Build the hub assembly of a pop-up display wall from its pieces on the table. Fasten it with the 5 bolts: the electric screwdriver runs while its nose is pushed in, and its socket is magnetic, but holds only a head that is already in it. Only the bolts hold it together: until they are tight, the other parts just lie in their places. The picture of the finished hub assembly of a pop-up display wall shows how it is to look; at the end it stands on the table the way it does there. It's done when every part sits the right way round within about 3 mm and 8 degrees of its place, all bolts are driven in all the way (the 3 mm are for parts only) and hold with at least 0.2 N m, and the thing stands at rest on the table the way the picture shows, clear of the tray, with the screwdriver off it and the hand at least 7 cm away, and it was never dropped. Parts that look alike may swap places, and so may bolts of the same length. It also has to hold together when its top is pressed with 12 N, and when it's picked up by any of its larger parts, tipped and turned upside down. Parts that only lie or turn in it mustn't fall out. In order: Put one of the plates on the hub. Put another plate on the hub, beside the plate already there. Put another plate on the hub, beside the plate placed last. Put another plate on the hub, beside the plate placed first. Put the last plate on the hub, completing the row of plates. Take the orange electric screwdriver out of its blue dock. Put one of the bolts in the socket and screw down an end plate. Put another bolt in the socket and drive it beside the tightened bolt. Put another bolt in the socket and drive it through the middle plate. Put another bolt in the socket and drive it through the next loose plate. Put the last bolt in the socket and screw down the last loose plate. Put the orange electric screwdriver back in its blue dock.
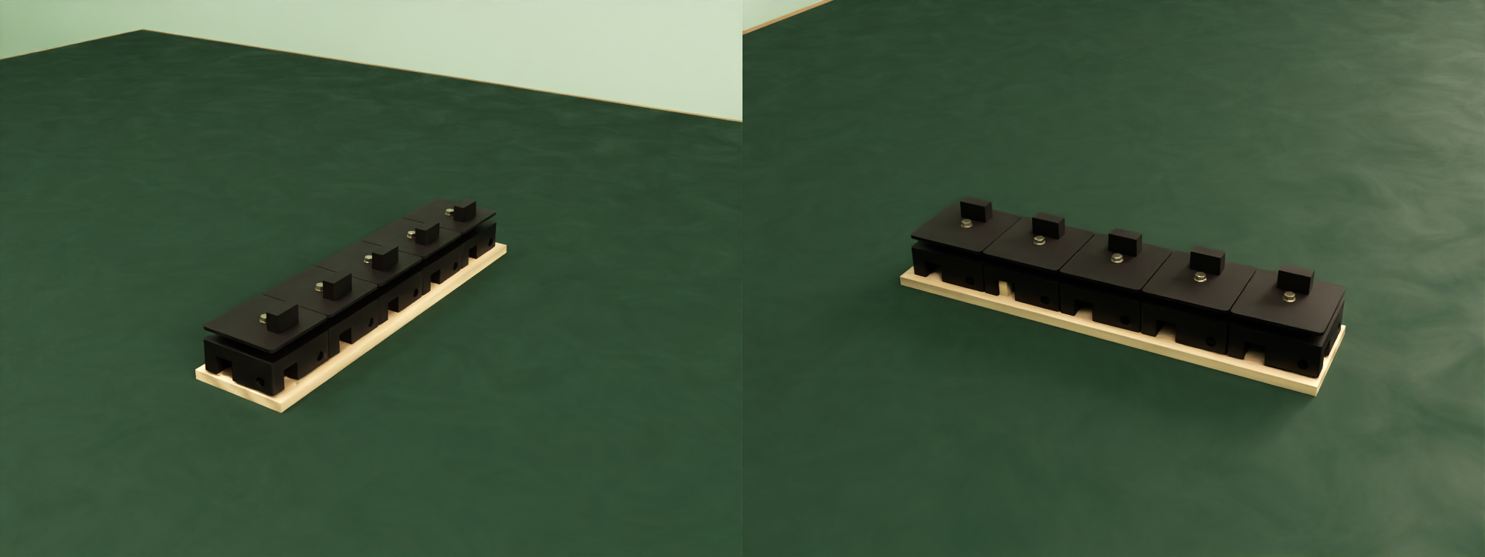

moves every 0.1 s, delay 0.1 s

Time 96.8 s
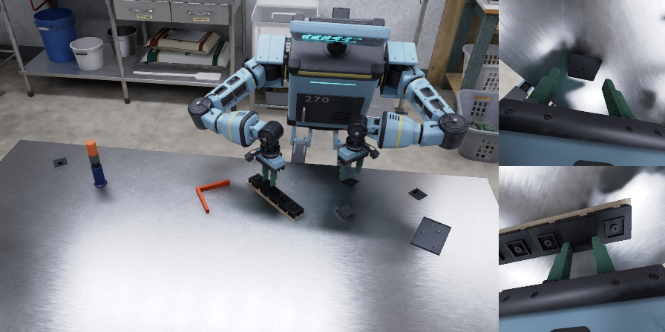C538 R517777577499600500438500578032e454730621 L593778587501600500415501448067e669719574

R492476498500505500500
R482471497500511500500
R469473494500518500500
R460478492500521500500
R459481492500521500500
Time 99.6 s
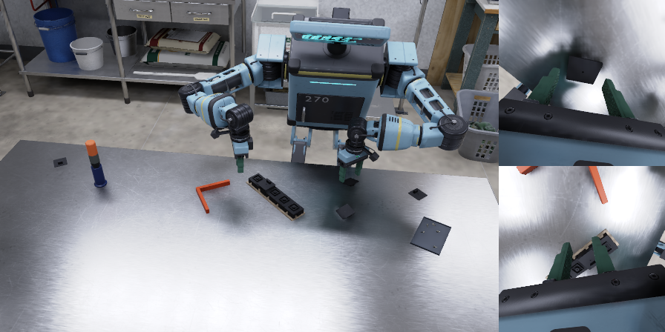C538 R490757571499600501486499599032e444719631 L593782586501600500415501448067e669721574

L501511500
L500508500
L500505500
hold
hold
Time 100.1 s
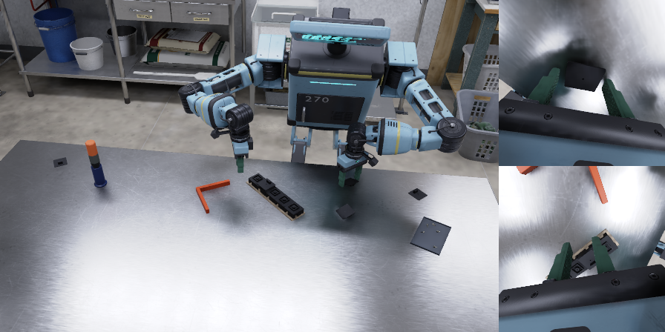C538 R490757571499600501486499599032e444719631 L593786586501600500415501448067e669723575

L500500500500500500460
L500500500500500500460
L500500500500500500460
L500500500500500500460
L500500500500500500490
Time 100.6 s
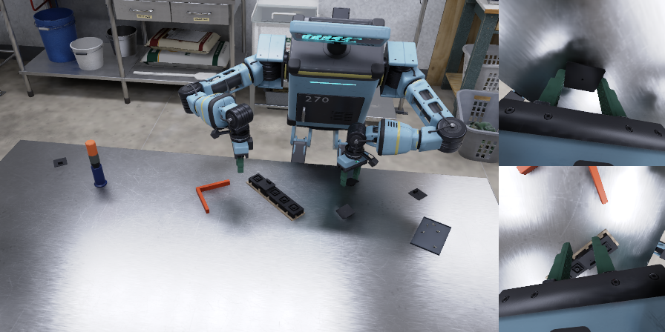C538 R490757571499600501486499599032e444719631 L593786586501600500415501448050e669723575

L500500500500500500490
L500500500500500500490
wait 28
R500500500500500500505
R503500500499500497500e498497502 L500495500
R508499499499501492500 L500489500
R517497498498501483497 L499477500500497501500
R528495496497501474500 L497466498500494502500
R536492495496502468500 L495463497502485505500e505482499
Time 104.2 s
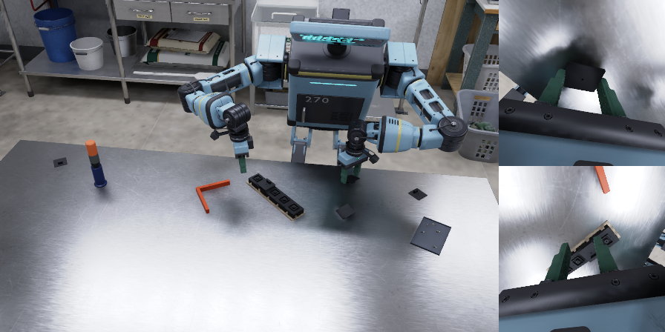C538 R494756570513599499487503599034e443719633 L593781586500600500416500446050e670721574

R540490493496503463500 L491466495504473509500
R543487491496503461500 L490475493505466511500
R545485490497504461500 L490485491507465511500
R549483490499504461500 L490491491509465512500
R551481491501504462500 L490493491510465512500
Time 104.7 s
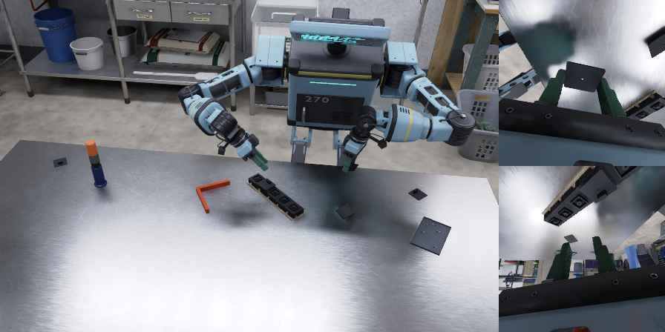C538 R516750566571570491498515599034e443727639 L589765583483599503452495413050e675717576

R551481492504505467500 L490494491511465511500e513506508
R552483492506504473500 L489494491513466511500
R550488492506503480500e521524483 L489494491515467511500
R546494491505502486500 L490495491517467510500
R539498492503501492500 L491494490518467510500
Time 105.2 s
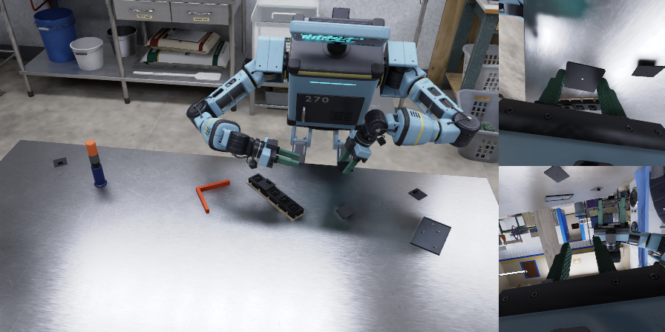C538 R543741561596523488512504599034e452742634 L583762578460591507515514402050e682722580

R530501495 L491494491519469510500
R520502497500501499500 L491494492521470510500
R512502498 L491494492523470510500e508508508
R506501499 L491494491524472509500
R502500499500500500500 L492494490525473509500
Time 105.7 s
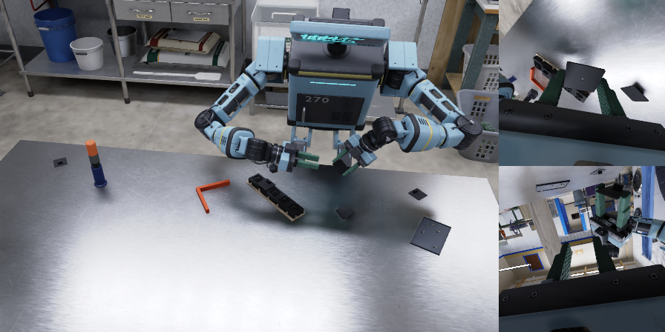C538 R558741559598516487513500599034e459747628 L578759573439579509559553438050e686727584

L491493490526474509500
L490493491527475509500
L490493491529477509500
L492493491530478509500
L492493491531479509500
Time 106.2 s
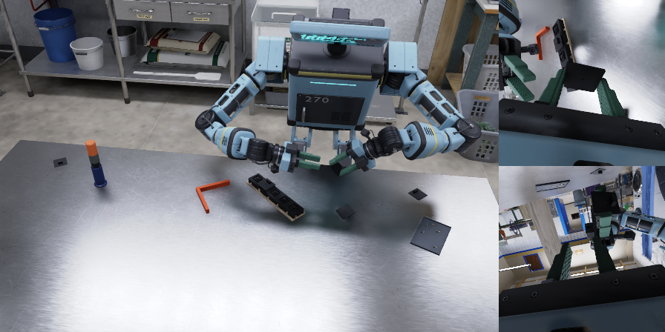C538 R558741558598516487513500599034e460747627 L573755568421560512561579511050e688734589

L492493491531480508500e500507505
L492494491532482508500
L492493490533484508500
L492494491535486508500
L492493491535487508500
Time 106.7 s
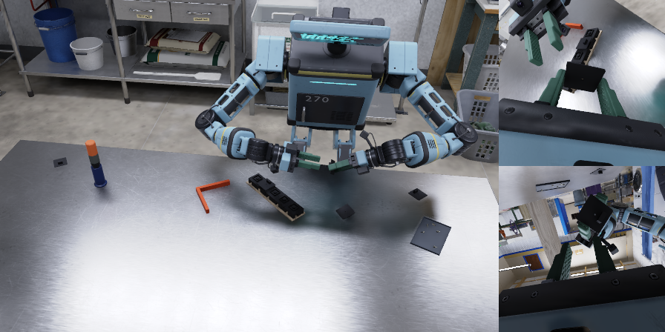C538 R558741558598516487513501599034e460747627 L569752563410541512538563568050e687738591

L493493492533489507500
L493494493530491507500e495507501
L494495493524493506500
L495496495519496504500
L497496497514498503500
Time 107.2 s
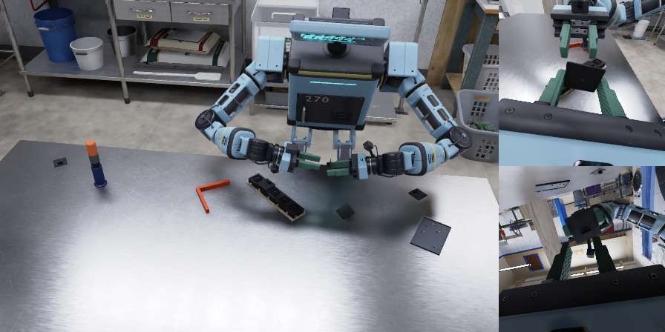C538 R558741558598516487513500599034e460747627 L565748559403521513516516597050e684743592

L498496498510498502500
L499498499505499501500
L499499500
L499500500500500500500
hold
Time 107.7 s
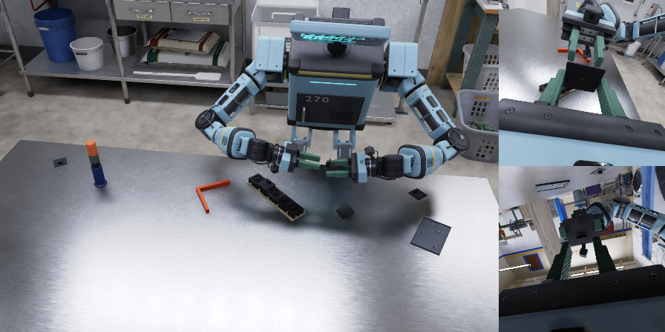C538 R558741558598516487513500599034e460747627 L564747558402516513513500599050e683745592

hold
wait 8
R503500499
R508501499
R513502498500500499500
R514502498
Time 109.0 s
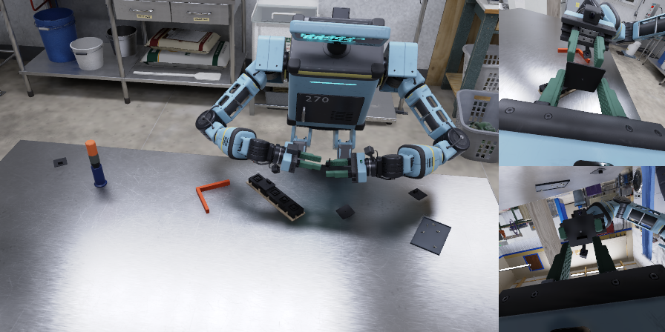C538 R560741558598516487513500599034e461748627 L564747558402516513513500599050e683745592

R512502498
R508500499
R505500499
R504500500
R503500500500500500466
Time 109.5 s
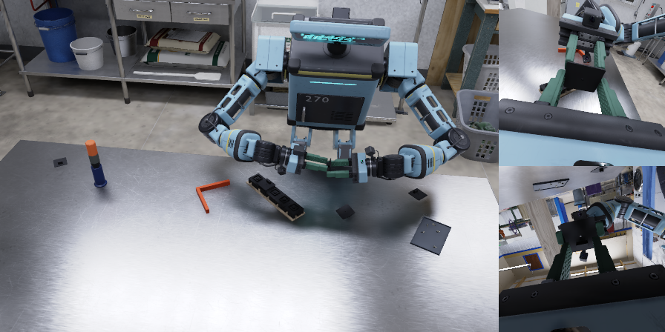C538 R565742557598516487513500599034e463749624 L565747558402516513513500599050e683745592

hold
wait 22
L499500501500500500520
hold
hold
hold
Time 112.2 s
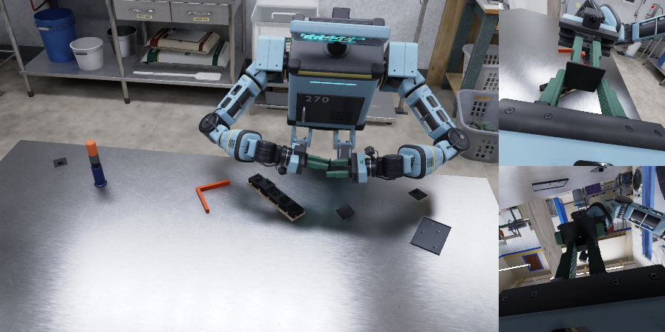C538 R565742557598516487513500599017e464749624 L564747558402516513513500599050e683745592

hold
hold
L501500500
L505499500
L511498499
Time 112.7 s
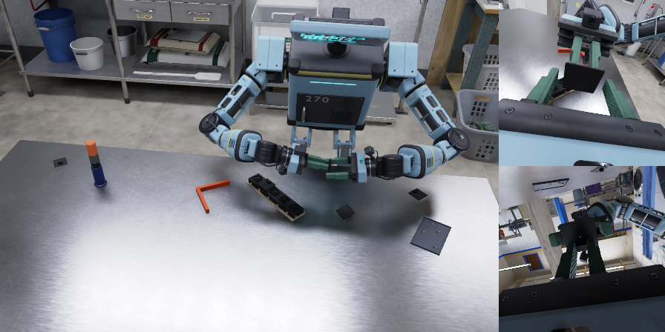C538 R565742557598516487513500599017e464749624 L565747558402516513513500599070e683745592

L521496497500500499500
L531495496500500498500
R498502501500500503500 L540498495497501490500
R496504502500500508500 L546504494495501480500
R491508503499499516500 L546507495493502473500
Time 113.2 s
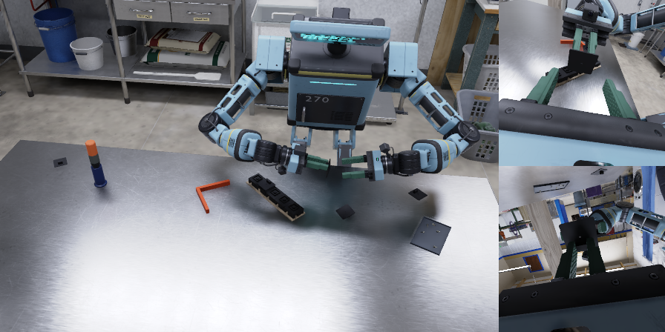C538 R565742558597519487513501599017e463748624 L580745556405527513514502599070e692740595

R485513503499498525500 L544511497492502468500
R478516504499497532500 L543512497491503465500
R474518505498496536500 L544511496490504465500
R472518505498495537500 L548510495490507466500e502471494
R472517506497493537500 L552510494489510467500
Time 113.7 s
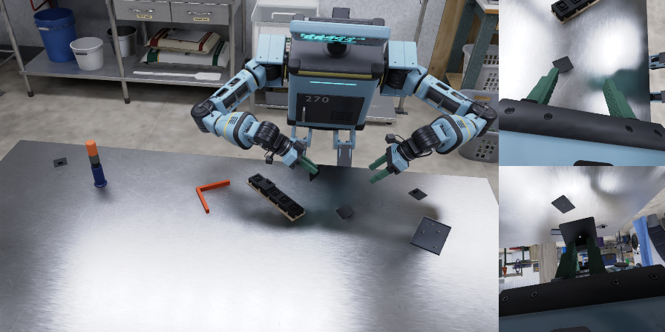C538 R554751560575566490505509599017e457731618 L605751554438578508522508597070e701720594

R470517506497489536500 L553509494490512470500
R467518506497485535500 L552509496491515473500
R465516505496480531500e506479487 L549507496493516477500
R465515506496475527500 L543505496495514481500
R467517507498473522500 L534503497497512486500
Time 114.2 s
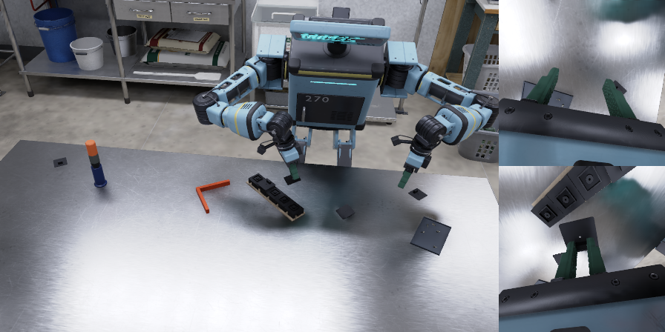C538 R537760563523597496471511595017e460717609 L633755552484599502548506587070e703711594

R470520507499474517500 L526502498498510490500e504493504
R478523504500481511500 L518502498499508493500
R488523502500489507500 L511502498499505495500
R495519501501495504500 L506502499
R499512501500498501500 L502500500500501499500
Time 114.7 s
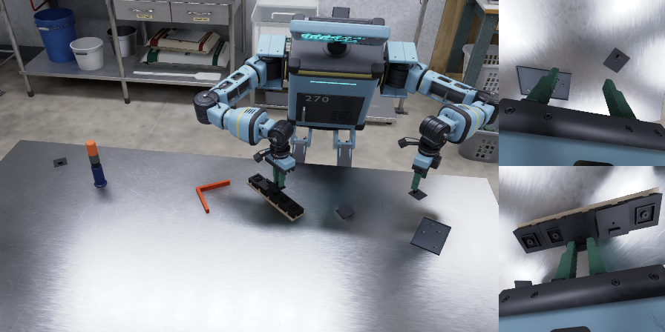C538 R525771565500600499439501579017e460716609 L644756550500600500561500579070e705708596

R500505501
L499500500
hold
hold
hold
R500500500
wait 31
R500501500
R499502500
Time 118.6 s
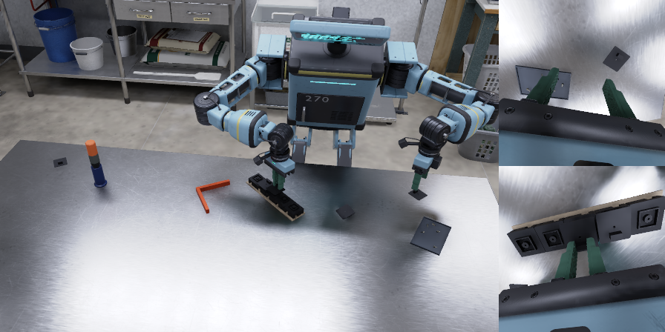C538 R525773566500600499438501578017e460718609 L644756550500600500561500579070e705708596

R499503500501500500500
R500504500
R500505500
R500504501
R500503501
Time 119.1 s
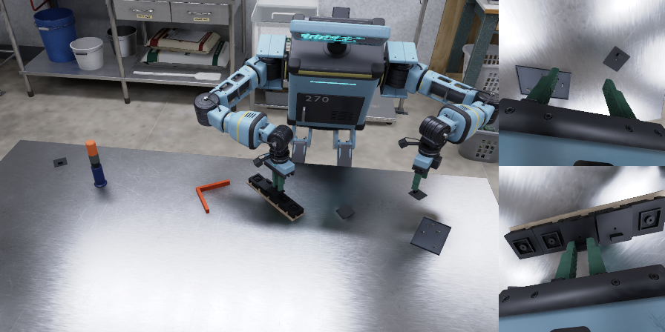C538 R524775566500600500438500578017e460719609 L644756550500600500561500579070e705708596

R500502500
R500502500
R500502500
R501502501
R501502501
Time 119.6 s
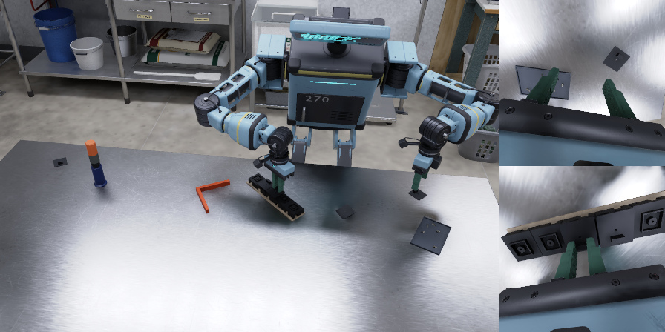C538 R524777566500600500438500578017e460719609 L644756550500600500561500579070e705708596

hold
R500500500
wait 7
R499500501
hold
R499501501
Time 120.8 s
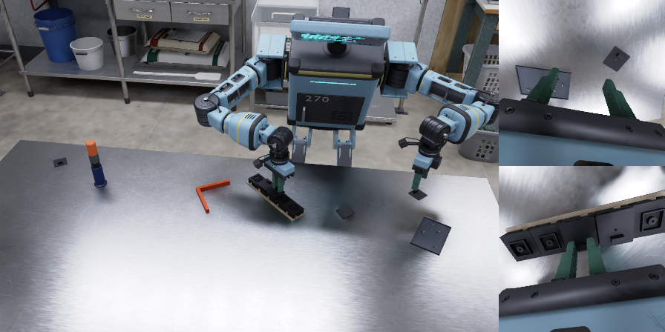C538 R524777566500600500438500578017e460719610 L644756550500600500561500579070e705708596

hold
hold
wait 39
R500501500500500500515
hold
hold
